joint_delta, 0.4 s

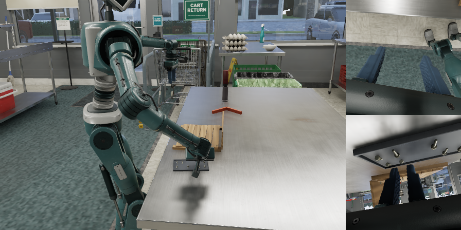R joints 3 65 -41 81 135 -51 67, 342 -322 31, 19 78 -60, -97 24 0, 13. L joints 72 76 -80 119 83 -85 13, 373 336 230, 0 0 -100, -50 -86 1, 56. Torso joints 475. Base. Camera -9 -1483 631, 19 93 -32, 98 -21 -2

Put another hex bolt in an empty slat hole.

R511474491487483505500499 B500500500
